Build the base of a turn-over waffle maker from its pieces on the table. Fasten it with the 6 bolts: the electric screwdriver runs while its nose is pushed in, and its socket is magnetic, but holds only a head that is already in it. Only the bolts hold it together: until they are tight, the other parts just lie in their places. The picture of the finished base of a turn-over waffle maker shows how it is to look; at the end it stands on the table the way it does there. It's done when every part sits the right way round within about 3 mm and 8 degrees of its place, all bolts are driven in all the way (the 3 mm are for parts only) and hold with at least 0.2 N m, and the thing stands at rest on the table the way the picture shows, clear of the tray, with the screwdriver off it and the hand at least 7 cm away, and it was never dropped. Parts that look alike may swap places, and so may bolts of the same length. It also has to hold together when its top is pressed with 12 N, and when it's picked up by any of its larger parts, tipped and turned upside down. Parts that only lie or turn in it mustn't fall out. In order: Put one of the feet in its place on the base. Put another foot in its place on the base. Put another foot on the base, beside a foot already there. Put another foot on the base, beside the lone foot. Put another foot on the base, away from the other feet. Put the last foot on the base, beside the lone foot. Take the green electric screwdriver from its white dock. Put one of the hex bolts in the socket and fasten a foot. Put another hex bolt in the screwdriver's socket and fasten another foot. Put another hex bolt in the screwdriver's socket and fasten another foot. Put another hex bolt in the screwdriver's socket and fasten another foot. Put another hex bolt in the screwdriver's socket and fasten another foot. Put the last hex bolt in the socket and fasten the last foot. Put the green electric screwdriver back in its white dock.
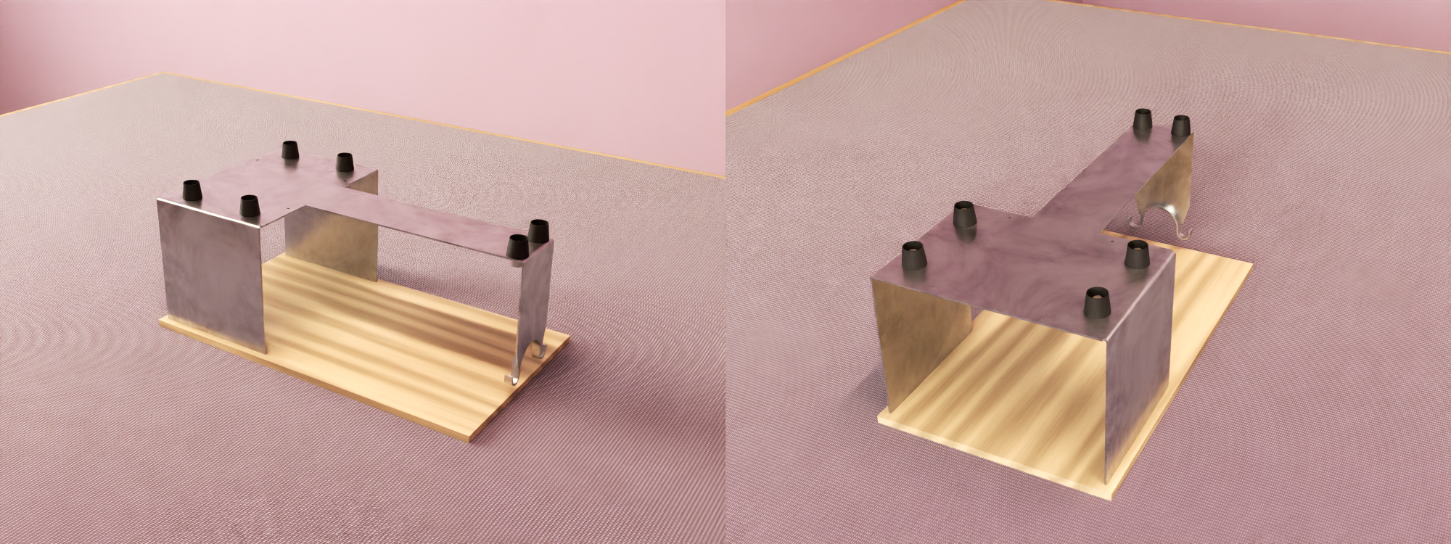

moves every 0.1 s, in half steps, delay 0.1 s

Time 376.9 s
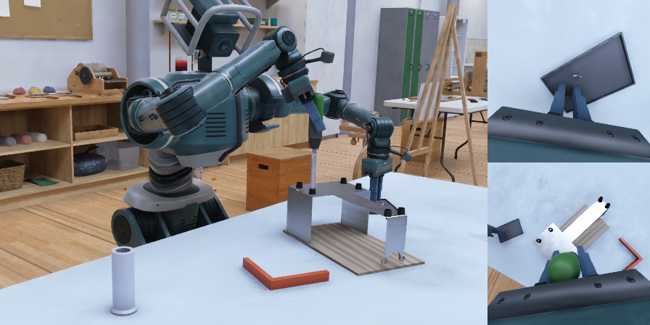C511 R547544590550586497494500400032e468534548 L600613679494600502438498421015e578549751

L500506500
R504500501 L500504500
R503500503 L500502500500500500493
hold
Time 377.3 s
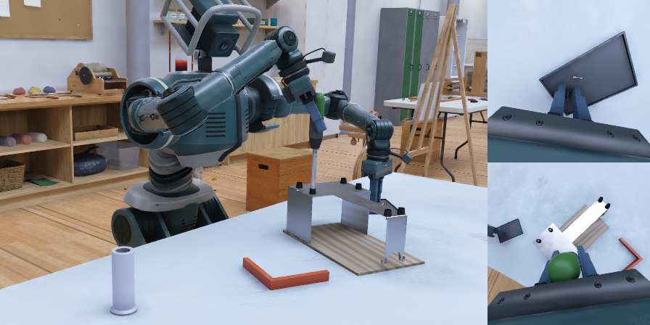C511 R547544590550587497494500400032e468533548 L600615679495600502438498421015e578550750

R499500502 L500500500
hold
R497498501
L499500502
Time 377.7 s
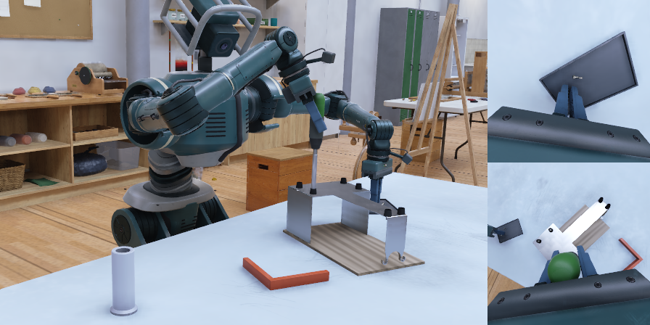C511 R548545591550587496494499400032e468533548 L600615679495600502438498421005e578550750

R498500499 L497500503
L496500505
L497500503
L497500501
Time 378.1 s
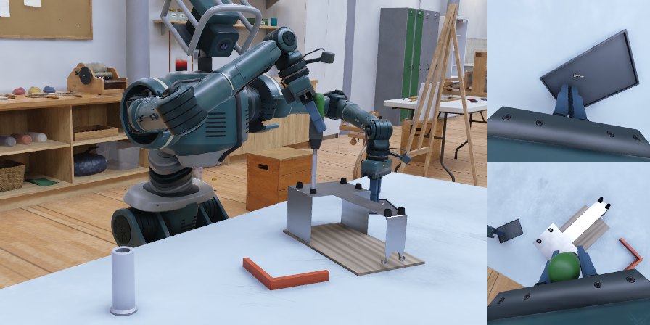C511 R547545591550586497494500400032e468534548 L600615680495600502438498421005e578549751

L498502499
hold
hold
L500502500500500500495
hold
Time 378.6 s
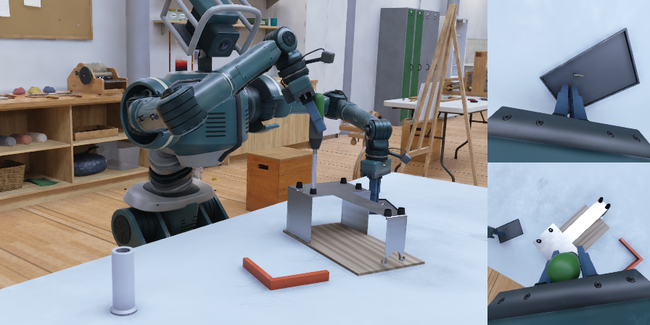C511 R547545591550586497494499400032e468534548 L600615680495600502438498421006e577549751

L498500499
hold
hold
hold
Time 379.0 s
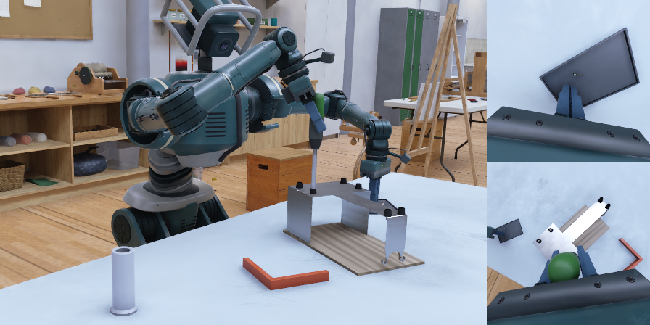C511 R547545591550586497494499400032e468534548 L599615680495600502438498421002e577549751

hold
hold
hold
hold
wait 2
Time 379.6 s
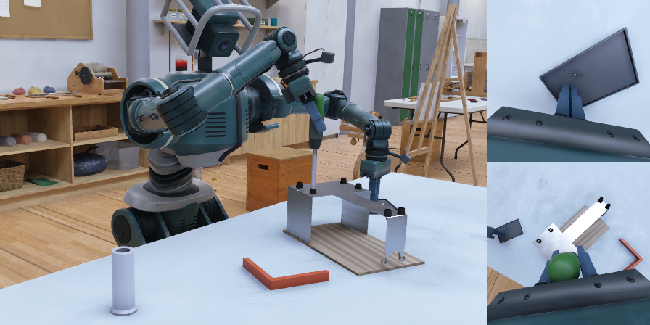C511 R547545591550586497494499400032e468534548 L599615680495600502438498421002e577549751

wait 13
R500502500 L500498500
R500504500 L500492500
R498506499 L498482499499498502500
R498508499 L497466495497494503500
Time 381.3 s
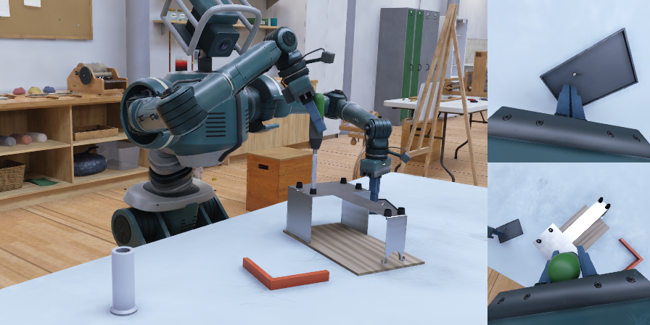C511 R547545591550586497494499400032e468534548 L599614680495600502438498421002e577549751

R500510500 L498448487492488506500
R500508500 L496432473486480512500
L493424458482474517500
L486422441478468522500
